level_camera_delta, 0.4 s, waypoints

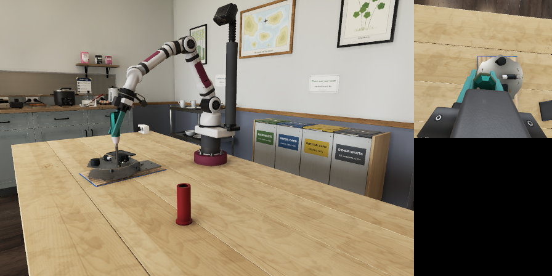R -368 176 1019, -32 91 -24, -60 0 80, 31. Camera 377, 0 19 98, 100 -1 0

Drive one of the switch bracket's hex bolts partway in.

R500500500500500500469
